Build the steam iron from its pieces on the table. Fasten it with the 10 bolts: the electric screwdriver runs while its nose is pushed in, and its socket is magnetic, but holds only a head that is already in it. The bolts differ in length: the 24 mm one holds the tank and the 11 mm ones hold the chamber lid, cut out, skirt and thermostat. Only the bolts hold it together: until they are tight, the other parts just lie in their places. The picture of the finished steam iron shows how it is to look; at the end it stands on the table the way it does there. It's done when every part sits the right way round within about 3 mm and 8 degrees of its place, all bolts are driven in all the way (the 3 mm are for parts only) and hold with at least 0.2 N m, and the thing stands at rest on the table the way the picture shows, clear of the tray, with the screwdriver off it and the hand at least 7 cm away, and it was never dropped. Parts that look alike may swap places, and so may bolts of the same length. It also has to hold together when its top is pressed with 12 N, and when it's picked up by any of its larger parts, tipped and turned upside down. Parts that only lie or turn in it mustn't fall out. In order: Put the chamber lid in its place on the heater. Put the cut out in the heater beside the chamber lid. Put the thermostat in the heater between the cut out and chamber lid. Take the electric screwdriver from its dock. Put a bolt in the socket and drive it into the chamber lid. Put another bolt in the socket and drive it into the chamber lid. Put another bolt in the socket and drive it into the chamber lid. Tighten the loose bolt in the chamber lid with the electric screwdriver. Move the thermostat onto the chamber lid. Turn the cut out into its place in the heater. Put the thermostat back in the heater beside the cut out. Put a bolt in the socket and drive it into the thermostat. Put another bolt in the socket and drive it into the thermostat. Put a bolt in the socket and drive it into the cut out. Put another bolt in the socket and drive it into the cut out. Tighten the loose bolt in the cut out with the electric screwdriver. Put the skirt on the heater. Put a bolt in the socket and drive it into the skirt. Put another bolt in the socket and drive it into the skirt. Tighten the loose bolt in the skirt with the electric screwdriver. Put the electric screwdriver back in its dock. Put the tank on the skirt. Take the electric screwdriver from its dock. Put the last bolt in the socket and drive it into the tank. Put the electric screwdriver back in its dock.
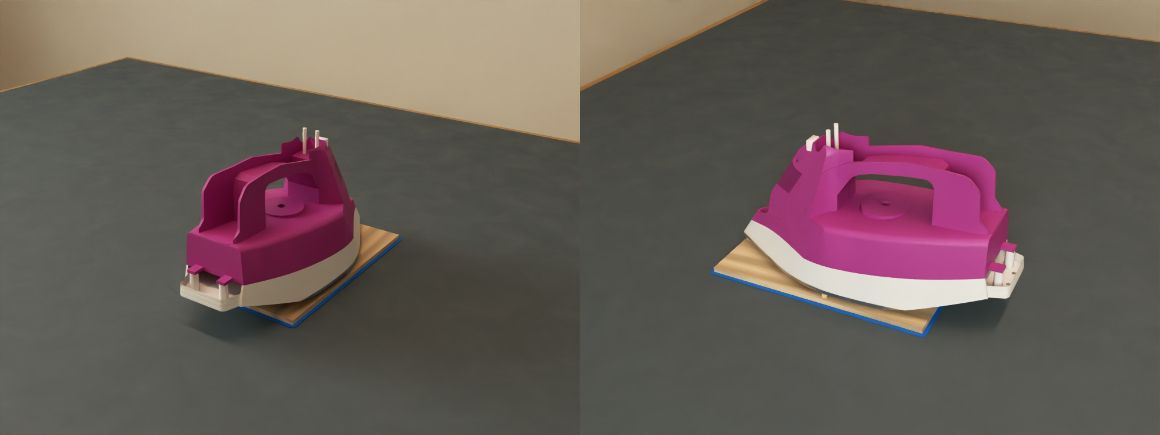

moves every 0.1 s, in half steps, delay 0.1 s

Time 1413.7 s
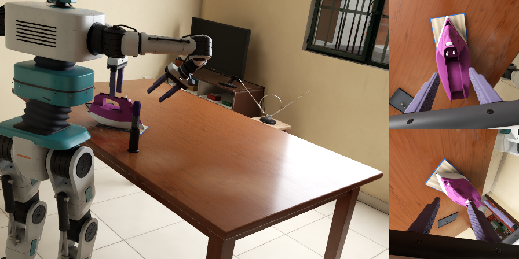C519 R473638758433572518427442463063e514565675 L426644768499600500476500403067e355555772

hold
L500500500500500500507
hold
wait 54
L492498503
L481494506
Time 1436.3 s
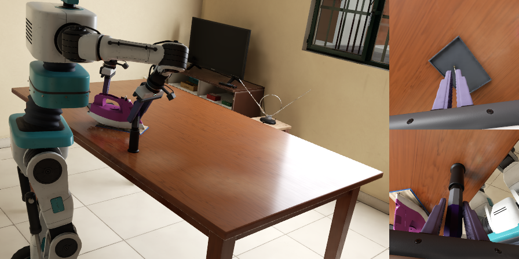C519 R457648696461588527442499418029e492564608 L402673840489599500493499400009e356567803

hold
R500500502500502500490
hold
hold
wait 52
L498504500
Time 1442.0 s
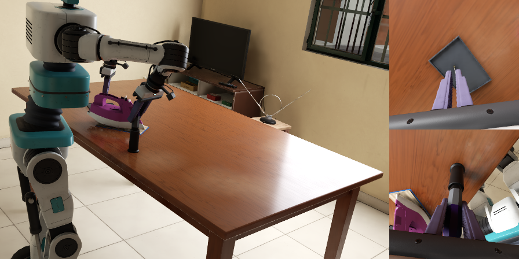C519 R457648696461588526442499419029e492564608 L402673840489599500493499400009e356567803

L496514498500498500500
L494524497500494500500
L492530497500494500500
L490530497500494500500
L494524499
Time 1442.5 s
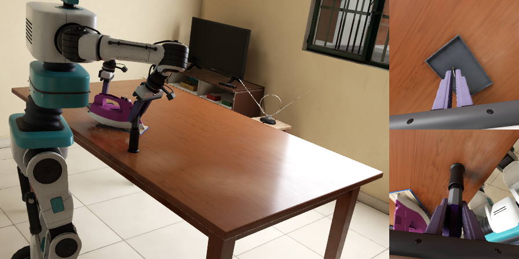C519 R457648696461588526442499419029e492564608 L400678839489599500496499400009e357569803

L498516502
L500510502
hold
hold
L502502500500500500491
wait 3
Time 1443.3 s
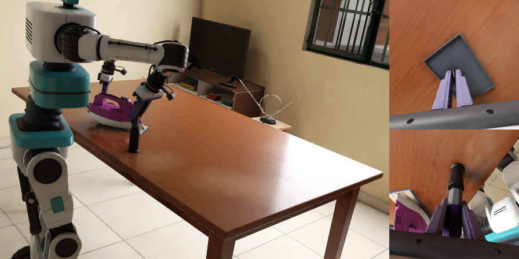C519 R457648696461588526442499419029e492564608 L399681840489599500498499400009e358570803

hold
L500502500
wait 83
R500496500 L500498500
R500486500 L500490500
R500468500 L502478496498500498500
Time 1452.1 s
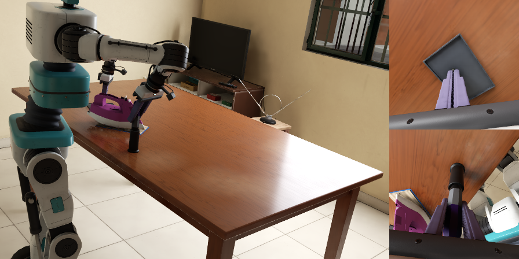C519 R457648697461588527442499419029e492564608 L400681840489599500498499400002e358570803

R502444498 L509464487496502496500
R502426498500498498500 L522456474495502492500
R500416498e495454490 L538452455491504485500
R500414502500494498500 L550452438490506479500
R501418506501486494500 L557456427486506475500
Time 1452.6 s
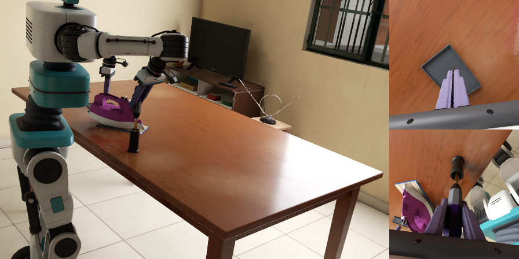C519 R457630696462589526443500418029e491556605 L406670832498600495495495400002e351567803

R501428508503472490500 L559460421484506475500
R505438514503458484500 L559460419484506473500
R506448521504448480500 L557460419486506473500
R508454525506442476500 L555460420486506473500
R510458523508438479500 L555460420484506473500
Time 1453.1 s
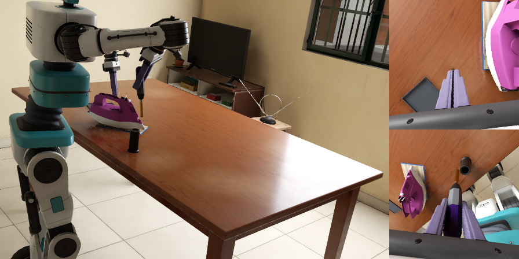C519 R458613700467593516476508403029e491547613 L422659810521596482486485402002e342566801

R512460521508436481500 L557460417484506473500
R510462521508434481500 L560460415486504471500
R508466521508434483500 L560460415486504471500
R506468519509434485500 L558460415487504469500
R506468519509432485500 L558460415487504469500
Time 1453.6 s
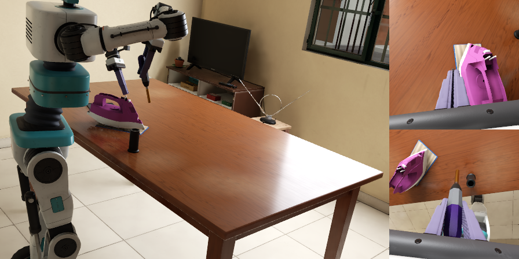C519 R460603706478597505538514409029e489542626 L438648787544584469477477405002e338566799

R508470519511432485500 L555458416487502467500
R507476517511434487500e490490523 L553462416487502467500
R505480514511434489500 L552468412489500465500
R507480517511432489500 L552472408489500465500
R507482517511432489500 L550474406491498463500
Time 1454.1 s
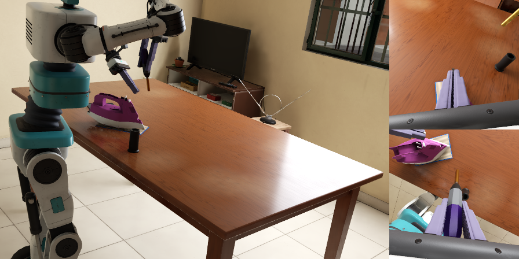C519 R462596710487599504587513452029e487540634 L453639763567563460468476408002e338567799

R505486516511432489500 L546484408493496461500e545508514
R505488514511432489500 L540492409495496459500
R505490512511432489500 L534498411498496458500
R505492512511432489500 L527510420499492460500
R505492512511432487500 L519516421501492460500
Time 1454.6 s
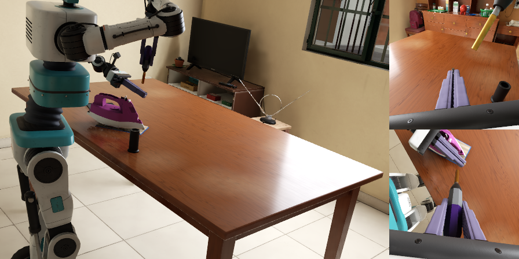C519 R463593714494599509599504515029e486541637 L464636739586532460464484408002e352571803

R503494512511432487500 L514518427503490460500
R503496510511432485500 L510522433505490462500
R503498508511432485500 L507520444505492468500
R503498508511432485500 L503512462504494478500e544558476
R503498508510432483500 L500506478503496488500
